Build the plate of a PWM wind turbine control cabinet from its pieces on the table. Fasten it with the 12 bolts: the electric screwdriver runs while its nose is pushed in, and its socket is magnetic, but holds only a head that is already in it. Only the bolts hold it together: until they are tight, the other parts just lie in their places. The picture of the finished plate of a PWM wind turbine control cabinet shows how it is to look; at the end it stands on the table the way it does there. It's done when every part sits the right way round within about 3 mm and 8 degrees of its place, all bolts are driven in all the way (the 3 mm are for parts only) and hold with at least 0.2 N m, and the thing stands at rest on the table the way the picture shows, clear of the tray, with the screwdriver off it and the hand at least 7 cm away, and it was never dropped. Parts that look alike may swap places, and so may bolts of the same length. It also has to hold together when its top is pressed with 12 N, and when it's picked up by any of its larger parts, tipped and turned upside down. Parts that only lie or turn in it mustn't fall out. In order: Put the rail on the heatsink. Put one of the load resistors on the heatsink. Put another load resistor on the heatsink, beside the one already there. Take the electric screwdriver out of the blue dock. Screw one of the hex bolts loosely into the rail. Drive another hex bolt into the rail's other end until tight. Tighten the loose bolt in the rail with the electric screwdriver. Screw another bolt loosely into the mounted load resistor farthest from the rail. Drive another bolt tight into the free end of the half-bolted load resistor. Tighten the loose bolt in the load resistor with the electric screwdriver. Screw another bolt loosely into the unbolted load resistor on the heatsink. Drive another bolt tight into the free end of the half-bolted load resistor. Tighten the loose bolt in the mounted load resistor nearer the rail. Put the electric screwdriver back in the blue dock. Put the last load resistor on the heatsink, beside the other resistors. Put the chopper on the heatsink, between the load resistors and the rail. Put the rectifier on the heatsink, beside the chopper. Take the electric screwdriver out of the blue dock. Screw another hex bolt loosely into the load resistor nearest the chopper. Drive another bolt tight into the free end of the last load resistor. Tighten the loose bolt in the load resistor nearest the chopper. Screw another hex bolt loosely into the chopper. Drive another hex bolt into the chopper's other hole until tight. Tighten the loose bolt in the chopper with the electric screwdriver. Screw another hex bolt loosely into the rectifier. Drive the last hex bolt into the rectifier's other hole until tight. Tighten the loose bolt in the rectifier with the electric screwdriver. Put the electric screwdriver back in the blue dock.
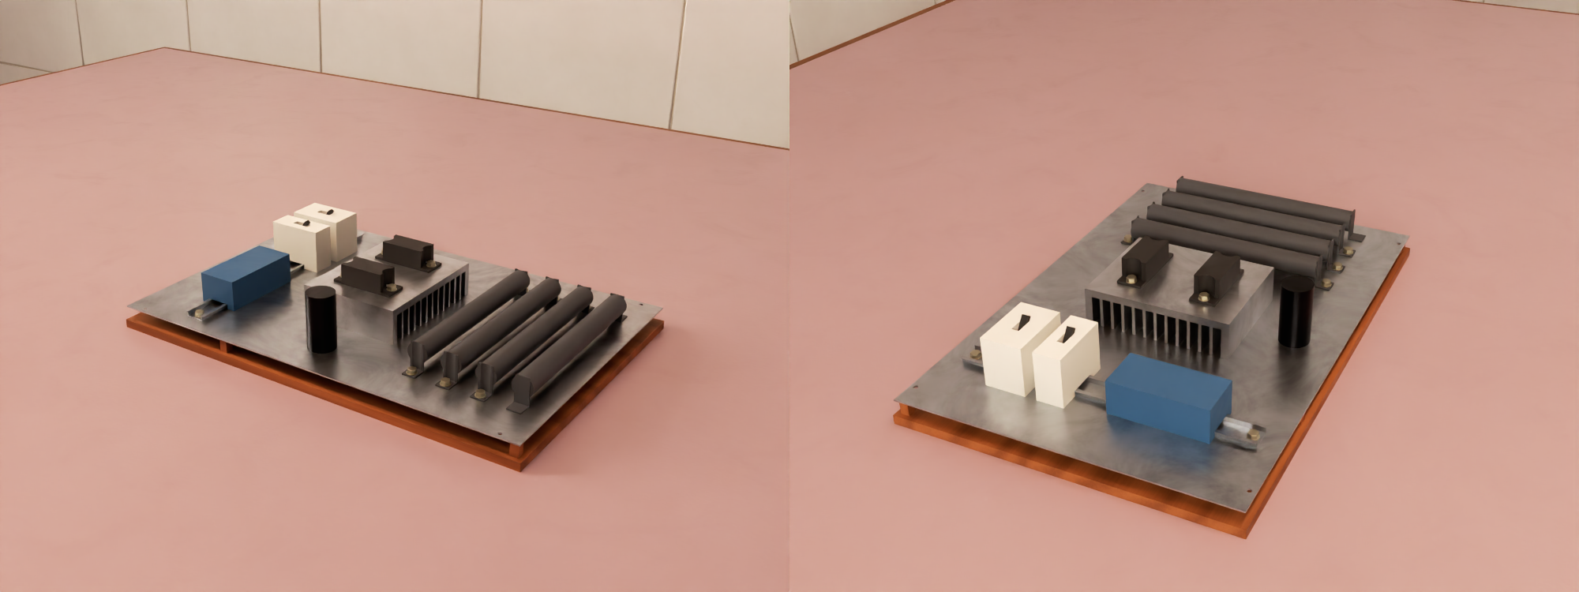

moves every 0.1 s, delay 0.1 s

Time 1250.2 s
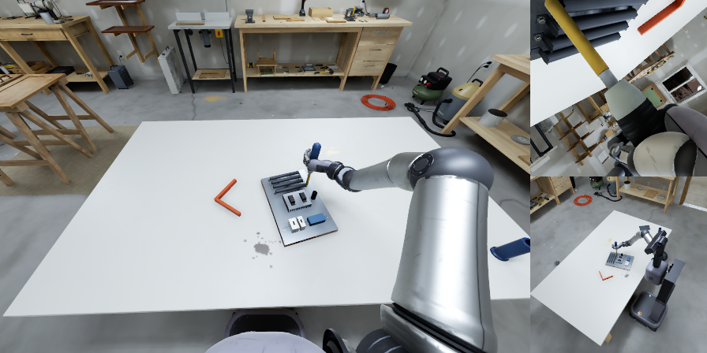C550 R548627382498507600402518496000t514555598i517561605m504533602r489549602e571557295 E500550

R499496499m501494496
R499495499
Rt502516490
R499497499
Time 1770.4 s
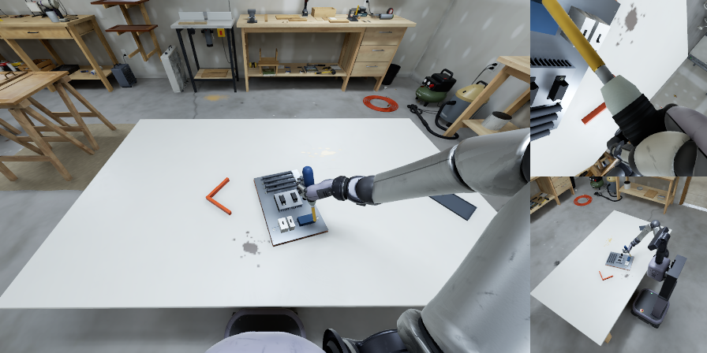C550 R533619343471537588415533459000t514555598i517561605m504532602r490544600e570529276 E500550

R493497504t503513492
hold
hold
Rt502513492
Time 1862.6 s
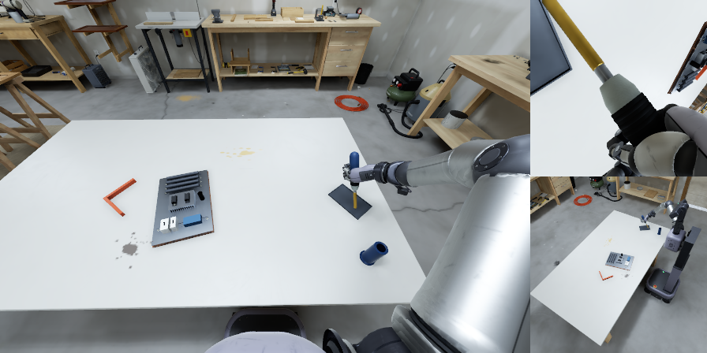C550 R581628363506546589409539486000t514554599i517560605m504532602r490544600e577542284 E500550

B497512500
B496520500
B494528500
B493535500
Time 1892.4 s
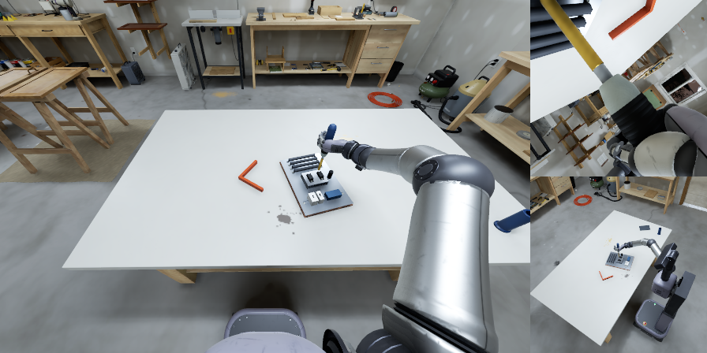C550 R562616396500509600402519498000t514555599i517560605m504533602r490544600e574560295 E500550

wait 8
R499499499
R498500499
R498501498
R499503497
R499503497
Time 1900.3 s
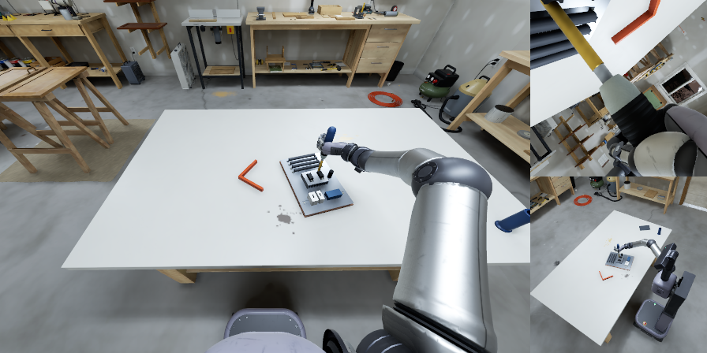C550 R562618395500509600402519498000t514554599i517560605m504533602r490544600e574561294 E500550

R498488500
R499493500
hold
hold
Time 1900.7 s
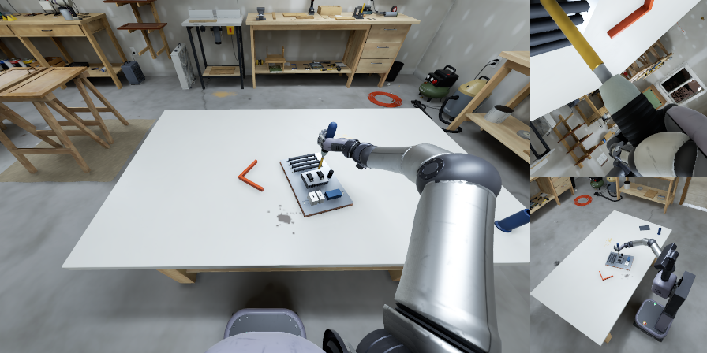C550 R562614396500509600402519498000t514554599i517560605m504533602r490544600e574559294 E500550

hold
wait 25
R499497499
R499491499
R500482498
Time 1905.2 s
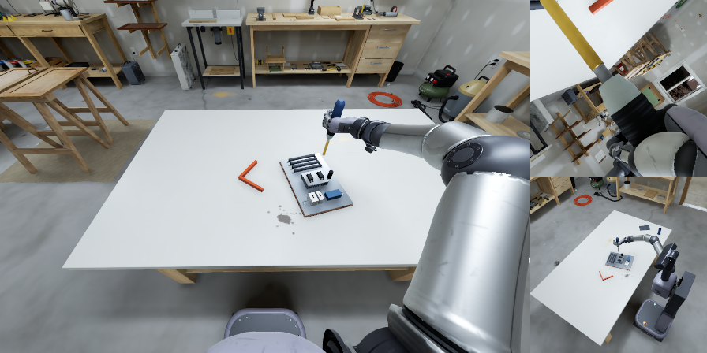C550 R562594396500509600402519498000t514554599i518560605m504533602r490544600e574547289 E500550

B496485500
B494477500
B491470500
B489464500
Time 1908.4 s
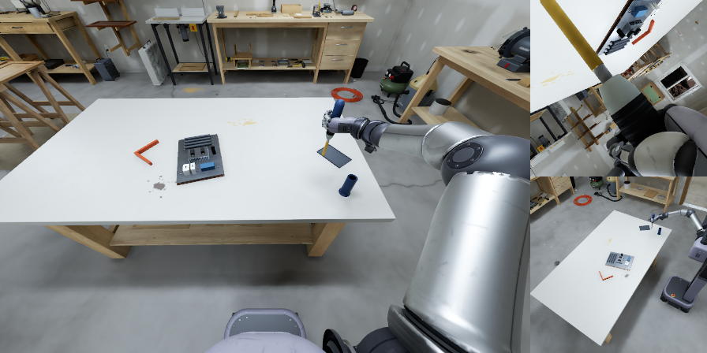C550 R562594396500509600402519498000t514554599i518560605m504532602r490544600e574547289 E500550

Rt502513492
hold
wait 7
R500498498
R502498496
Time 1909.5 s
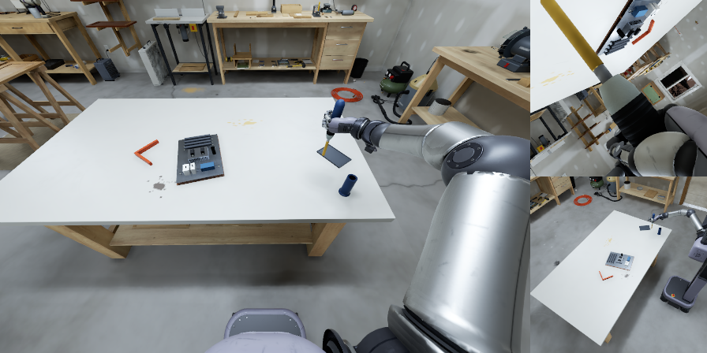C550 R562594396500509600402519498000t514555598i518560605m504533602r490544600e574547289 E500550

R509500491
R518502484
R530505476
R541507468
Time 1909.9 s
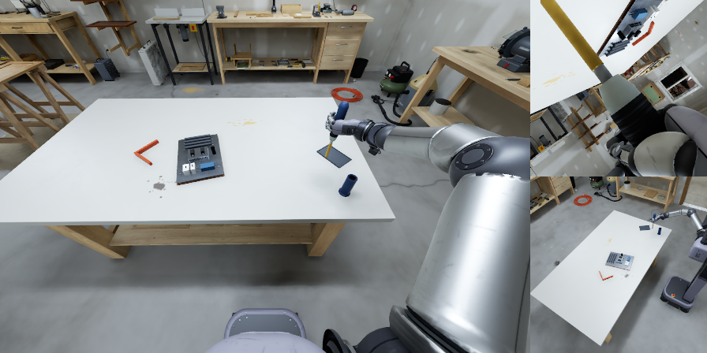C550 R565595393500509600402519498000t514555598i518560605m504533602r490544600e575547288 E500550

R548509464
R550509462
R544509466
R536507471
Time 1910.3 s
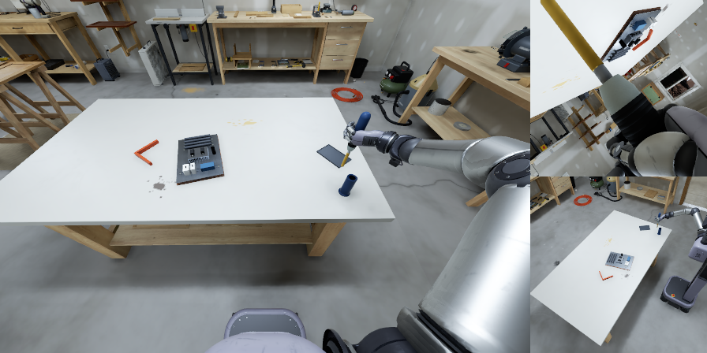C550 R580598382500509600402519498000t514555598i518560605m504533602r490544600e583546282 E500550

R523504480
R513501488
hold
hold
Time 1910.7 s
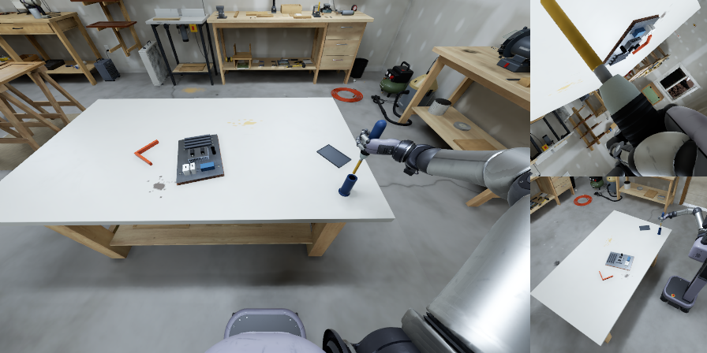C550 R588600376500509600402519498000t514555598i518560605m504533602r490544600e587547278 E500550

hold
R499499499500500500500
hold
hold
R499498499
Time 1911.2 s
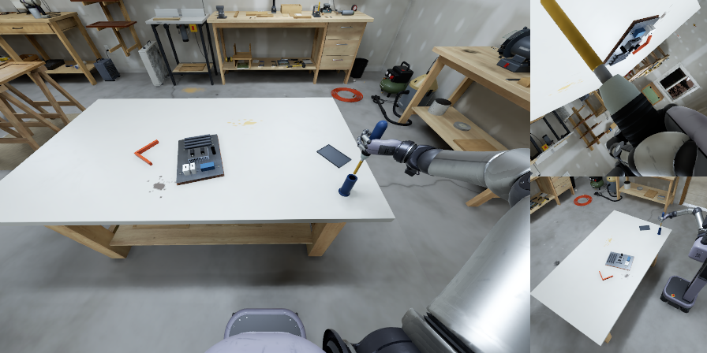C550 R588600376500509600402519498000t514555598i518560605m504533602r490544600e587547277 E500550

hold
hold
hold
hold
Rt503512493m501495497
hold
hold
Rt502513492
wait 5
R499500499
R499504499
R499510499
R499515499e505512502
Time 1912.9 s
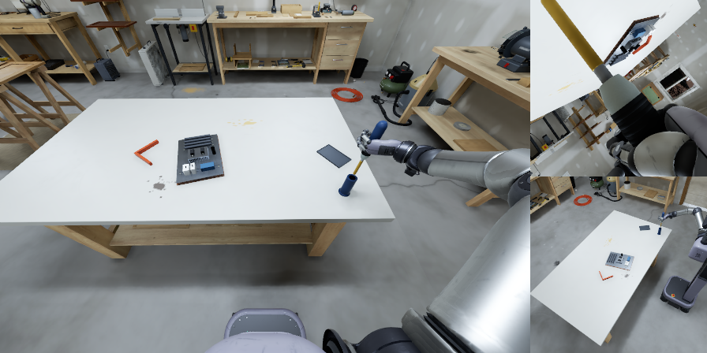C550 R589601376500509600402519498000t514555598i518560605m504532602r490544600e588547278 E500550

R500521499
R500524498
R499527498
R499528499
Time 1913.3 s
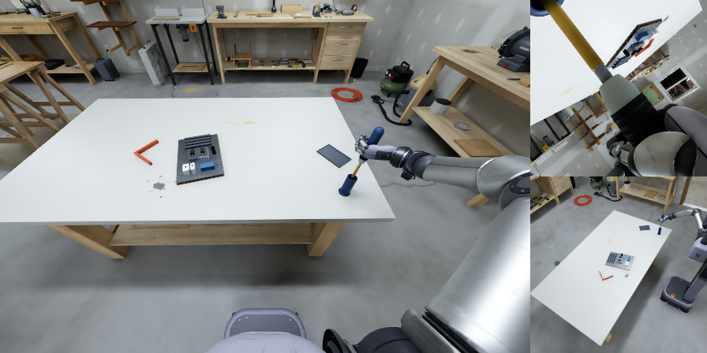C550 R589607376500509600402519498000t514555598i518560605m504532602r490544600e589551279 E500550

R499530499
R499531499
R499531499
R499528498
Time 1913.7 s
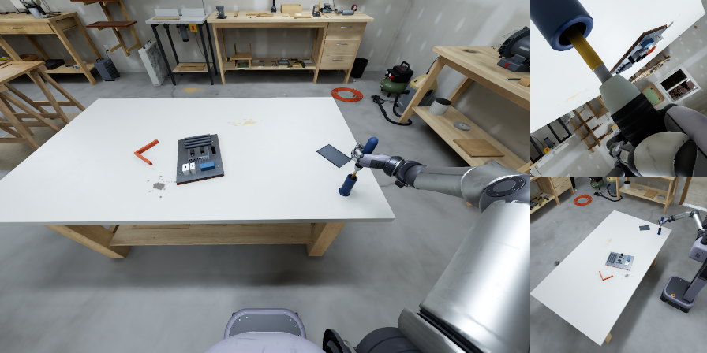C550 R589616376500508600402519498000t514555598i518560605m504532602r490544600e589557281 E500550

R499523498
R499518498
R499513498
R499509498
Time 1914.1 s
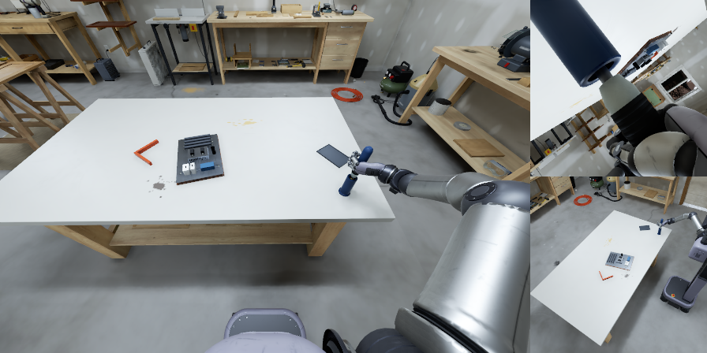C550 R589625376500509600402519498000t514555598i518560605m504532602r490544600e589563284 E500550

R499506498
R499505498
hold
R499501499
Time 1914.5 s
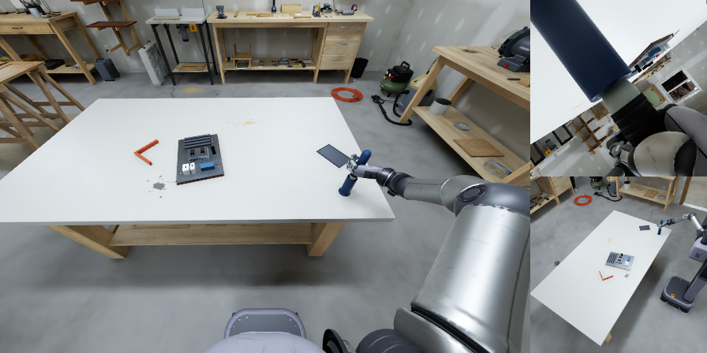C550 R589628376500509600402519498000t514555598i518560605m504532602r490544600e589566285 E500550

Rt501511493
Rt501506497i500497500m500498499
Rt500499500i500501500m500501500
Rt500498500i500502500m500502500r500502500
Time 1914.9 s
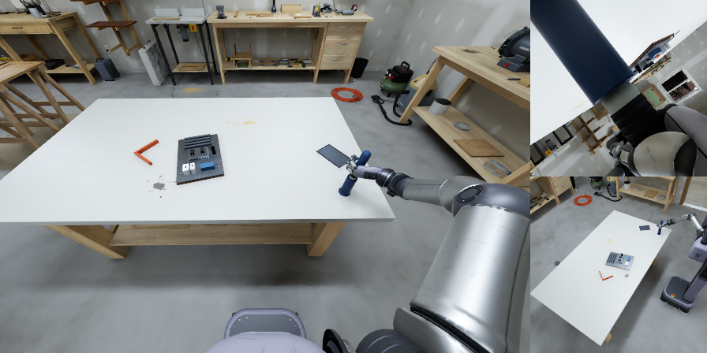C550 R589629376500509600402519498000t514555598i518560605m504532602r490544600e589566285 E500550

Rt500497499i500503500m500503500r500503500
Rt499496499i500503500m500504500r500505500
Rt498480503i500509500m499517503r500509501
Rt497463505i500519500m499527504r500514502
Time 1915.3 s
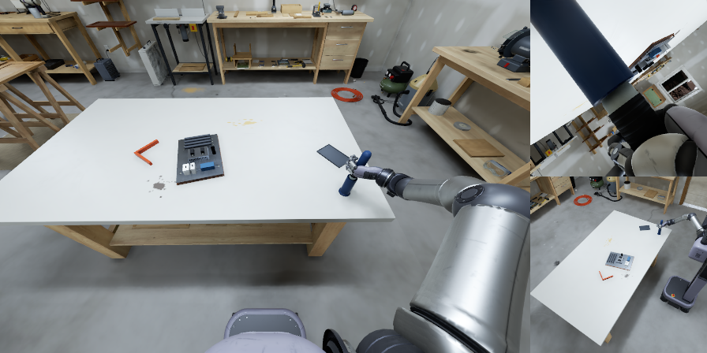C550 R589629376500509600402519498000t515553597i518564605m504535601r490546600e589566285 E500550

Rt498467506i500518500m499528504r500518502
Rt499476504i500510500m500516501r500512501
Rt500489502i500499500m500508500r500507500
Ri500494500
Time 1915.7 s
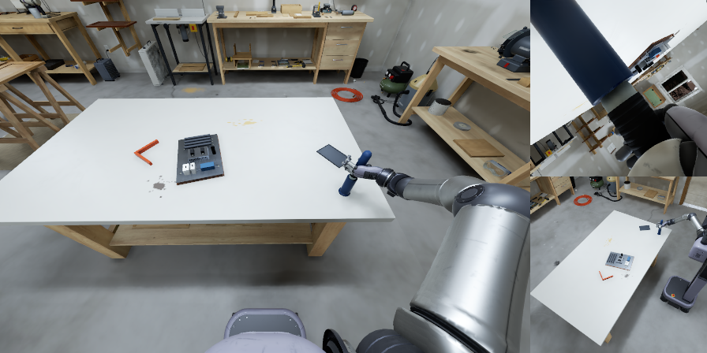C550 R589629376500509600402519498041t513519604i518582605m503563605r490564602e589566285 E500550

Rt500496500m500503500r500502500
Rt500489500i500506500m500511500r500510500
Rt500481500i500509500m500519500r500518500
Rt500479499m500521500r500520500
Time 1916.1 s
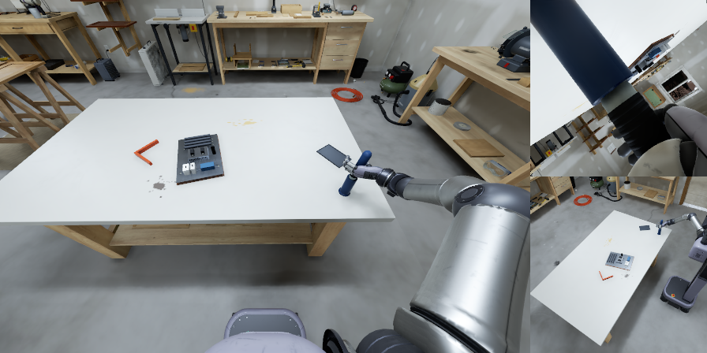C550 R589629376500509600402519498049t513511604i518579606m503568605r490568602e589566285 E500550

Rt500484499i500505499m500515500
Rr500507500
Rr500504500
hold
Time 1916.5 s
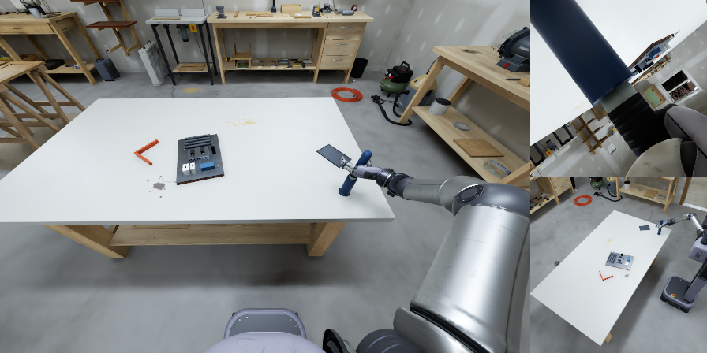C550 R589629376500509600402519498081t513490603i518587605m503589606r489589603e589566285 E500550

hold
R499499498
R499499495
R499499486
R499499475
R499499465
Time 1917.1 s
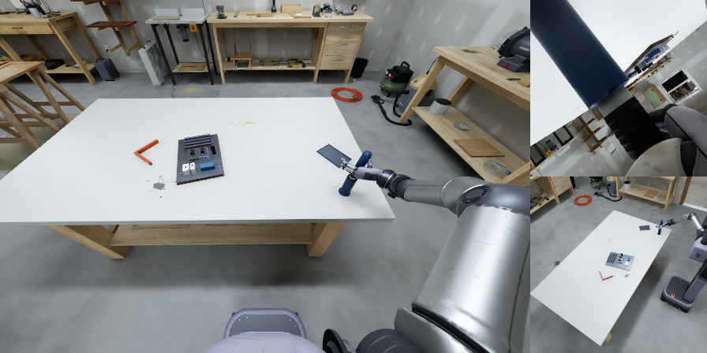C550 R589629373500509600402519498081t513489603i518587605m503589605r489591602e590565284 E500550

R499500458e519485472
R498500454
R498499452
R498499452
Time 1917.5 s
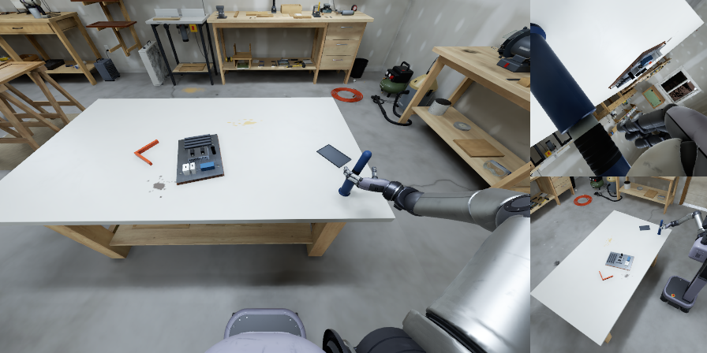C550 R589629361500509600402519498081t513489603i518587605m503589605r489591602e595560276 E500550

R498498454
R498499462
R499499474
R499499485
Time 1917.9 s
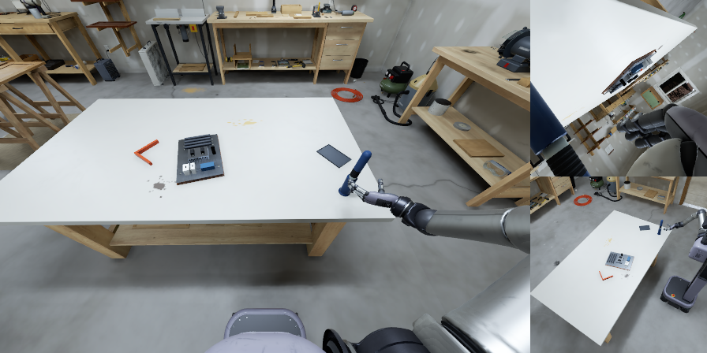C550 R589629347500509600402519498081t513489603i518587605m503589605r489591602e599555267 E500550

hold
hold
hold
hold
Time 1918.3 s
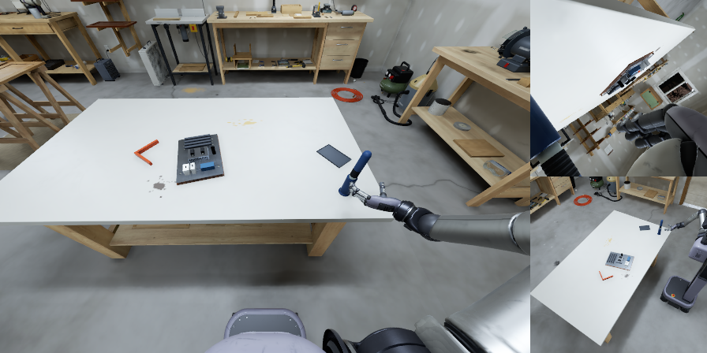C550 R589629344500509600402519498081t513489603i518587605m503589605r489591602e600554265 E500550

hold
hold
hold
hold
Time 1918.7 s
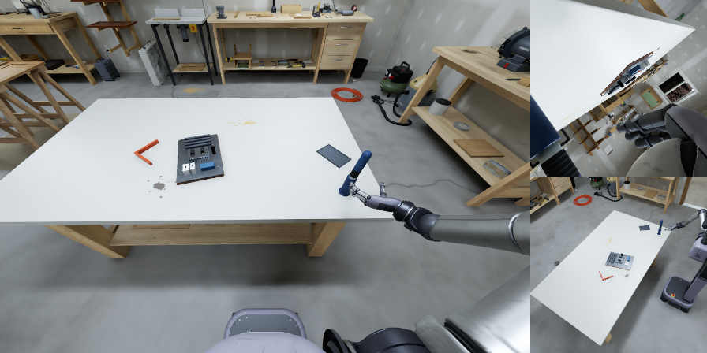C550 R589629344500509600402519498081t513489603i518587605m503589605r489591602e600554265 E500550

hold
hold
hold
hold
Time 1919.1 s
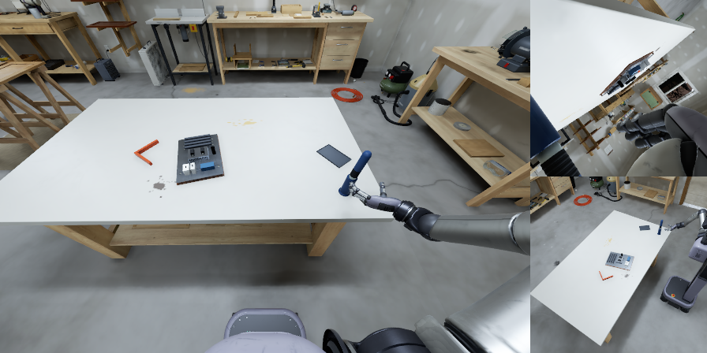C550 R589629344500509600402519498081t513489603i518587605m503589605r489591602e600554265 E500550

done
